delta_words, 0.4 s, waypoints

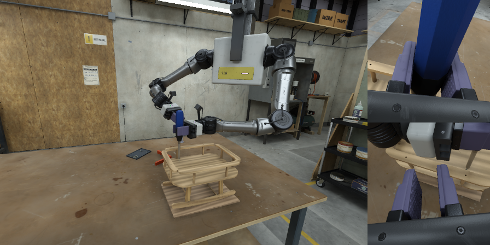R -15 209 853, 63 50 -59, -68 -1 -73, 22. L -21 226 733, -87 0 -49, -49 0 87, 32. Base. Camera 519, 1 25 97, 100 -3 0

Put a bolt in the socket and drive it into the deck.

R right 0 L down 3 close 12 B500500500
